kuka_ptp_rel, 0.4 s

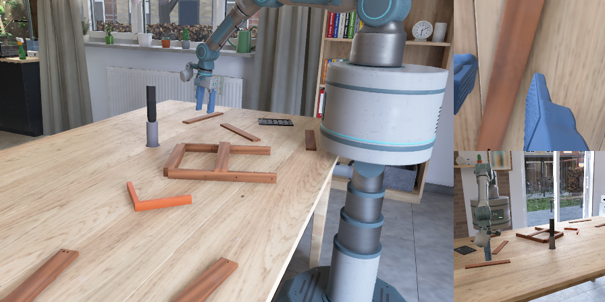R joints 17 78 55 1 39 84, 746 -221 47, 15 -3 -99, 96 -22 15, 50. Torso joints 307. Base. Camera -18 1270 405, 37 -87 -32, -92 -40 3

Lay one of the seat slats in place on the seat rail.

PTP_REL {A1 -0.01, A2 0.68, A3 -0.31, A4 0.01, A5 -0.37, A6 -0.01}
